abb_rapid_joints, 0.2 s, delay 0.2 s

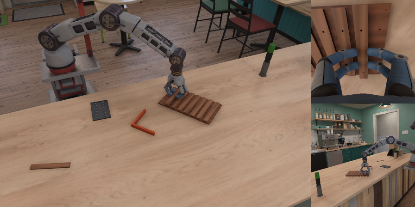R joints -50 62 60 0 58 -164, 770 563 21, 0 0 -100, -82 -57 0, 19, tips 18 -19 129, 18 16 130, -18 17 130, -18 -18 130. Torso joints 355. Base. Camera 1758 40 928, -70 28 -66, 38 93 0
MoveAbsJ [-50.2,62.1,60.0,0.0,58.1,-164.3], vmax, fine, tool0;
g_MoveTo 18.8;
Set_thumb [18.0,-18.6,129.4];
Set_index [18.4,16.2,130.1];
Set_middle [-18.4,16.6,130.4];
Set_ring [-18.4,-17.6,130.0];
Set_torso [355.0];
Set_base [0.0,0.0,0.0];

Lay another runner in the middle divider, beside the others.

MoveAbsJ [-50.1,62.3,60.3,0.0,57.4,-164.1], vmax, fine, tool0;
g_MoveTo 3.9;
Set_thumb [18.5,-13.2,126.8];
Set_index [17.4,5.2,124.5];
Set_middle [-19.4,5.6,124.8];
Set_ring [-19.4,-5.3,123.2];
